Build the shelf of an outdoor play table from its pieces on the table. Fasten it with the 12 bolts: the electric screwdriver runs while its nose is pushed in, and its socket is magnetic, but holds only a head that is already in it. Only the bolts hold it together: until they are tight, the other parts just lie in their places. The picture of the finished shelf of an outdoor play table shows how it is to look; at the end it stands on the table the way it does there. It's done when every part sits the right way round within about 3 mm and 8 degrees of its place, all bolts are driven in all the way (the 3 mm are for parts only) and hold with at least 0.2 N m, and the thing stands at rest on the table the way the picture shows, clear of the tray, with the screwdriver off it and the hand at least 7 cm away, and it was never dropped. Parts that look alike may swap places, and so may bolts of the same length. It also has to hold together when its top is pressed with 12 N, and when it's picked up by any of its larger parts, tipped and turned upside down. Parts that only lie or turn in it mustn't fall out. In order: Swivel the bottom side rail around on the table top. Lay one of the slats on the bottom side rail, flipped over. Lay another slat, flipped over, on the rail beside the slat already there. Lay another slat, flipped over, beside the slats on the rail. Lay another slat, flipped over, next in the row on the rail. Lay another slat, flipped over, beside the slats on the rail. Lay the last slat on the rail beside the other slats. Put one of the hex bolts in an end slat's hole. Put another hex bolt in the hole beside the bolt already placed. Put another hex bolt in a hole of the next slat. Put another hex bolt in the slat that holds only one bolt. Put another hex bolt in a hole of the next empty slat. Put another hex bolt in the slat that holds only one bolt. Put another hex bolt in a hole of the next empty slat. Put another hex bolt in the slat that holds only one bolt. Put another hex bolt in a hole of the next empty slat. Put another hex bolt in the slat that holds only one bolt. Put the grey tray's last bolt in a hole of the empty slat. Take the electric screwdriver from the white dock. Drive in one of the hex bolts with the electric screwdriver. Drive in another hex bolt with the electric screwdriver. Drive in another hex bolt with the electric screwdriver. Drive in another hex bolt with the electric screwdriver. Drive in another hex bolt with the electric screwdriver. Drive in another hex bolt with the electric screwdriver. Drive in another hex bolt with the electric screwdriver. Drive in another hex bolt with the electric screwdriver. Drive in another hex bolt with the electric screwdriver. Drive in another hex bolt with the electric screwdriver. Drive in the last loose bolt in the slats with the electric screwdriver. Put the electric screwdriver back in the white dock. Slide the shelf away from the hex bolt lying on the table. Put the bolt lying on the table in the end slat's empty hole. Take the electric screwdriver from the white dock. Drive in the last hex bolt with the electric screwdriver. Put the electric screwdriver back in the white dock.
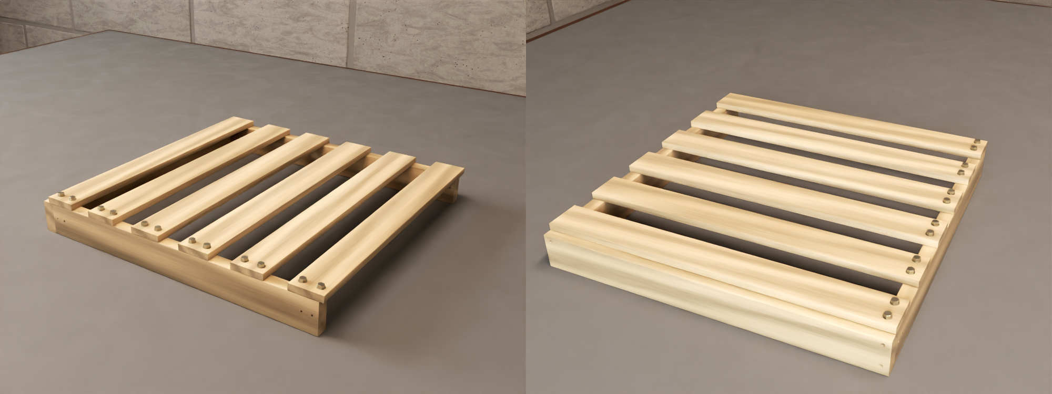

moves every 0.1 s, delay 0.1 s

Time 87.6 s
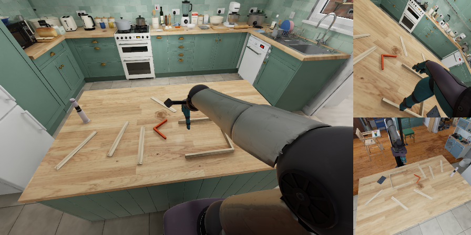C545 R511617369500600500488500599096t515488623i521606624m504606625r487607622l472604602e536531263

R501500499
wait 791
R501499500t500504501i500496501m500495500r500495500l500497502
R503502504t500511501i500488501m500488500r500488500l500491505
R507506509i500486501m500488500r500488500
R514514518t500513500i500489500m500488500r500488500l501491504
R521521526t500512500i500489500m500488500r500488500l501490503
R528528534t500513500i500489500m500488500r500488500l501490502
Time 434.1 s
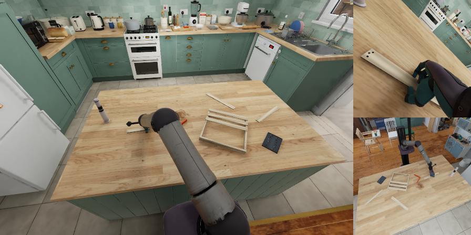C545 R445696416500600500480500598016t517524607i518567608m507543567r490540559l479540554e491587333

Rm500500497l500501498
Rm500501498
Rm500501498r499501499l500501499
Rm500501499
Rr499501499l500501499
Rr500501499
hold
R501498499r500501500e504501503
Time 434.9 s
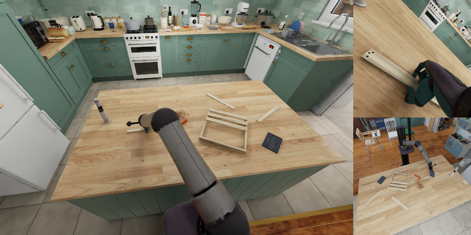C545 R445696416500600500480500598016t517524607i518567608m507545563r490542556l478542551e491587333

R501494499
R501486500
R500476500i502488494
R503468500
R509465499500501500500
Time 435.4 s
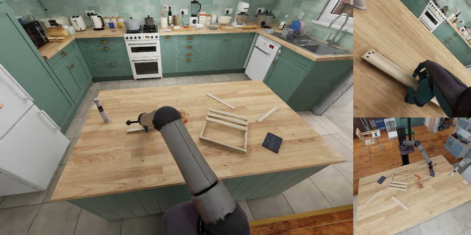C545 R445691416500600500480500598016t517524607i518567608m507545563r490543556l478542551e494583333

R519467498500502500500t500511495
R533472496500504500500
R546479494500505500500
R556484493500506500500
R561487493500506500500
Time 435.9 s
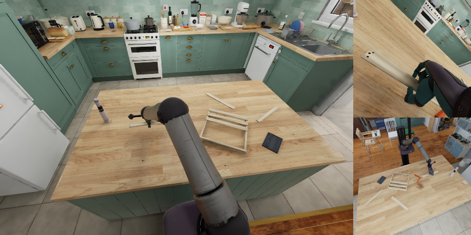C545 R457679415500600501485499599016t517524607i518567608m507545563r490543556l478542551e501570329

R563488494499507500500
R563488493499507500500
R563488492500507500500
R562487491500507500500
R563487491500507500500
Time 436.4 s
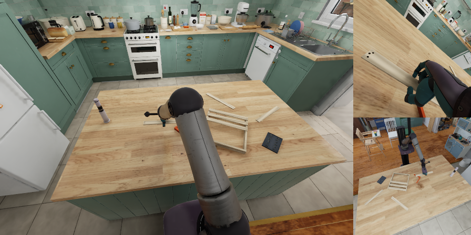C545 R482674412500600500494500600016t517524607i518567608m507545563r490543556l478542551e508561325

R564488492500507500500
R564489492500507500500
R563491493500507500500
R563493493499507500500
R563497493499507500500i502489495
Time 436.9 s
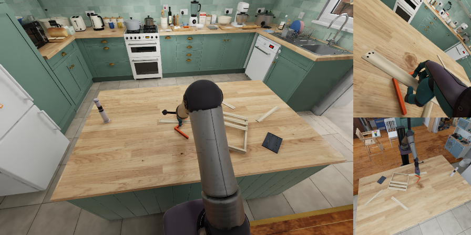C545 R512669409500600501506499600016t517524607i518567608m507545563r490543556l478542551e522552321

R563498492500507500500
R564500492500507500500
R564501491500507500500
R565501492500507500500
R564502493500507500500
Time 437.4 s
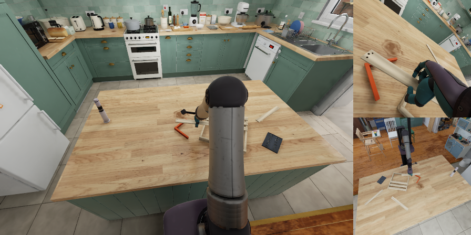C545 R537669406500600500516500599016t517525607i518567608m507545563r490543556l478542551e534550321

R563502494500507500500
R562503493500507500500
R561503493500507500500
R558505493500507499500
R549508494500506500500
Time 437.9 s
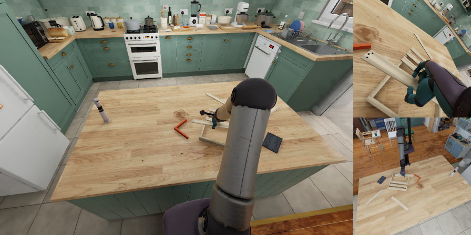C545 R568671403500600500528500596016t517525607i518567608m507545563r490543556l478542551e554552319

R536514495500504500500
R524516497501503500500
R512516498
R504511499
hold
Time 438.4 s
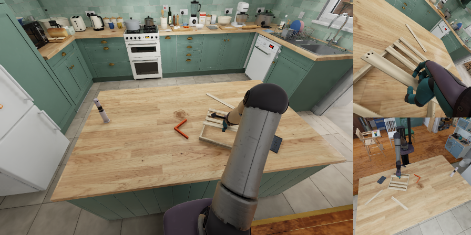C545 R577676403500600500532500595016t517525607i518567608m507545563r490543556l478542551e555555323

R500501499
hold
hold
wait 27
R500501499
R500504499500500501500
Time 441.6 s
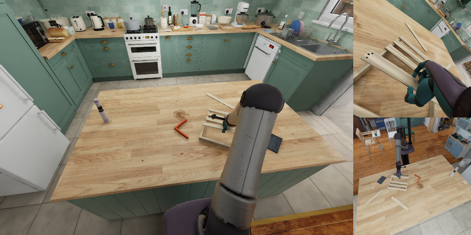C545 R581678402500600500533500594016t517525607i518567608m507545563r490543556l478542551e558557323

R499509498
R500514498500500502500
R499517498
R500516499
R500514499
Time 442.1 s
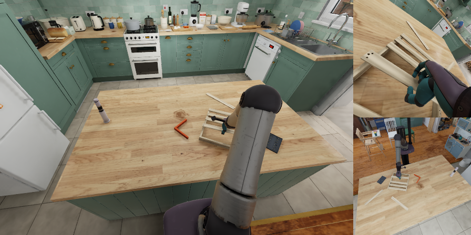C545 R581683401498600500533500594016t517525607i518567608m507545563r490543556l478542551e558560326

R500511499501500500500
R500508499
R499505500
hold
hold
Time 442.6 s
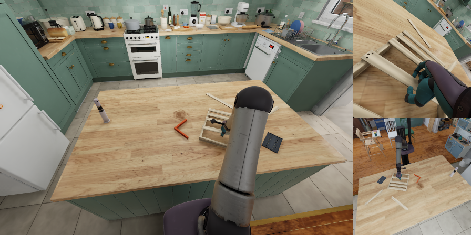C545 R580688401498600501533500594016t517525607i518567608m507545563r490543556l478542551e556563329

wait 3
Rt501511495
Rt501510496i501490495
Rt500504498i500495498
Rt499500500i500501500
Rt499497500i500503500
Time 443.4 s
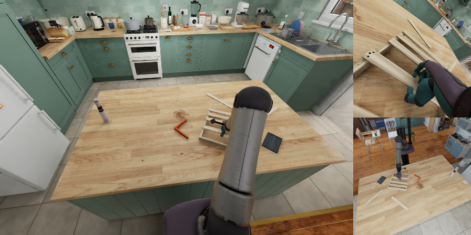C545 R581688401498600501533500594016t518525607i517567608m507545563r490543556l478542551e556563329

Rt499495500i500505500
R500500499t498491500i499509499m500499504r500498502l500499501
Rt499495500i499506500m500499506r500499504l501498505
Ri499503500m500500506l500499504
Rt500501499m500500506r500499506l500499503
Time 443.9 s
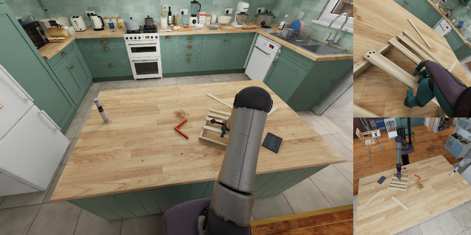C545 R581688401498600501533500594028t516517607i517576608m507544566r490541558l478541552e556563329

Rm500500505l500500502
Rm500500504r500499505
Rr500500502l500500502
Rr500500502
Rl500500502
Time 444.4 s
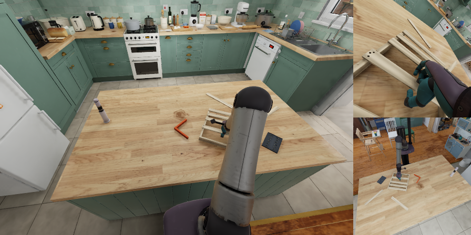C545 R581688401498600501533500594027t516518606i516576608m507544574r490540565l478540557e556563329

hold
R500499499
Rl501499501
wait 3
R500497499
R500495499
R500489499
R500484499
R500480500
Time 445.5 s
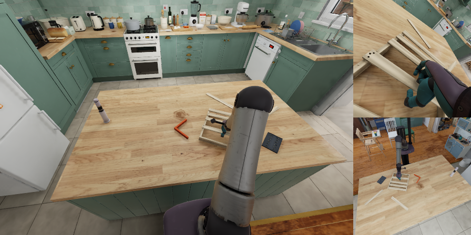C545 R581687401498600501533500594027t516518606i516576608m507544574r490540566l479539559e557562328

R499479500
R500482500
R500486499
R500492499
hold
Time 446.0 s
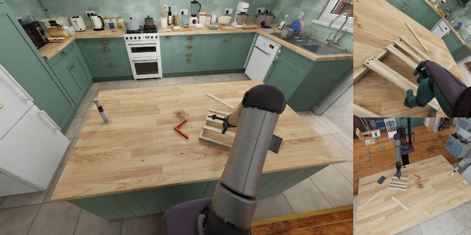C545 R581679402498600501533500594027t516518606i516576608m507544574r490540566l479539559e560557322

hold
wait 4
Rt501498505i499504506
Rt504491513i498513514
Rt501481516i499523515
Rt496476511i500521509
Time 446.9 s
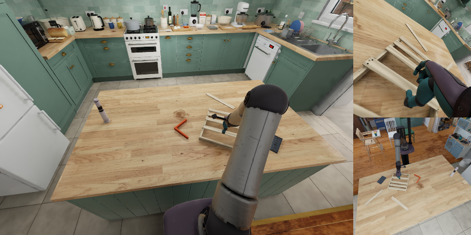C545 R581678402498600501533500594033t517515612i515582616m507544574r490540566l479539559e560557322

Rt498481504
Ri501506499
Rt500495499
hold
Rt499498500
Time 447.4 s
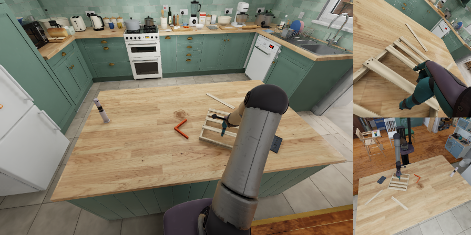C545 R581678402498600501533500594070t515489623i515604624m507544574r490540566l479539559e560557322

R501499498t500512502i500493501
R506499496t500518502i500488501
R514500493500501500500t500515501i500489500
R527500489t500510500
R538501485500501499500t500511499i500492499
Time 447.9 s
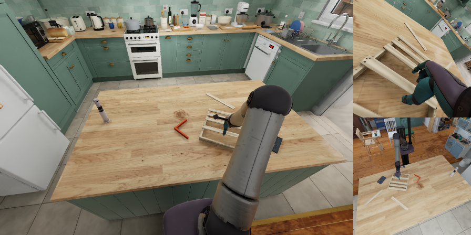C545 R585678400498600501534500594046t515505625i516590625m507544574r490540566l479539559e564557320

R548501481500501499500t500506500i500488500
R552502479499501499500t500505500i500489500
R552502480t500503500i500495500
R547501482500501499500i500498500
R535501486t500503500
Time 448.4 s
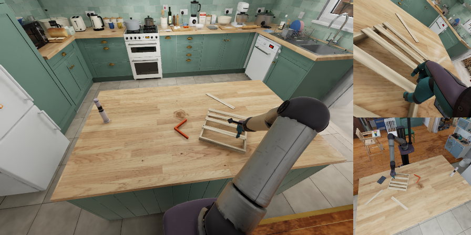C545 R603679393500600500535501594032t515514624i516578625m507544574r490540566l479539559e581560310

R523500491t500503500i500495500
R511500495t501512499i501485498m500500498r500500497l500500498
R505499497t501521496i502478495m500500497l500500497
Rt499498500i499505500m500500501r500500501l500500501
Rr500500502l500500502
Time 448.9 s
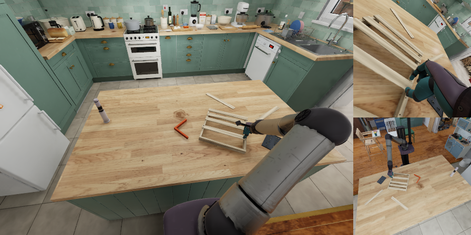C545 R609679391500600500535500594009t516529623i517562623m507544572r490540564l479539557e586562306

R499499499t499487502
hold
hold
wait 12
R500501499
R500503499
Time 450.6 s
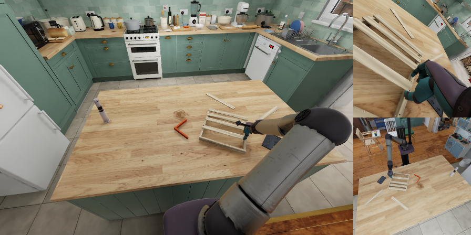C545 R609679391500600500535500594029t515516625i515577625m507544574r490540566l479539559e586562306

R499507499
R499509499
R499510499
R499510499
R500508499
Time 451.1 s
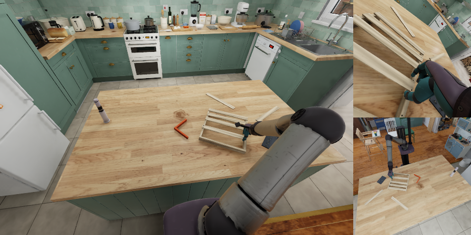C545 R610683391500600500535500594029t515516625i515577625m507544574r490540566l479539559e586564309

R499505499
hold
hold
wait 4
Rt500507500i500496500
hold
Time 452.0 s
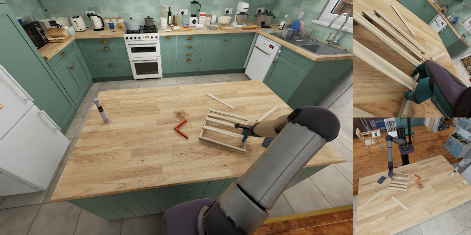C545 R609685391500600500535500594029t515516625i515577625m507544574r490540566l479539559e585565310

Rt500506500i500495500
Rt500505500i500496500
Rt500504500i500496500
Rt500504500i500496500
Rt500500499i500496500
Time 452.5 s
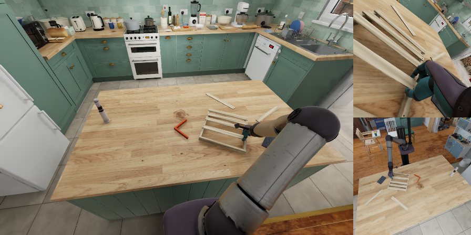C545 R609685391500600500535500594017t515525625i515570625m507544574r490540566l479539559e585565310

Rt500504499m500500499
Rt501508498i501493498m500500497r500500497l500500498
Rt501509498l501500497
Rt501509498i501493498m500500497r500500497
Ri501493499m500500497r500500497l501501497
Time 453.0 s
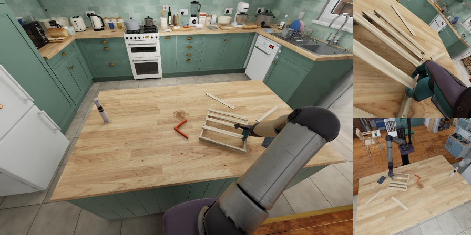C545 R609685391500600500535500594015t515526624i515569625m507544572r490540563l479539557e585565310

Rm500500497r500500497
Rm500500497r500500497l500500498
Rm500500497r500500497l500500498
Rm500500497l500500498
Rm500500497r500501498l500501498
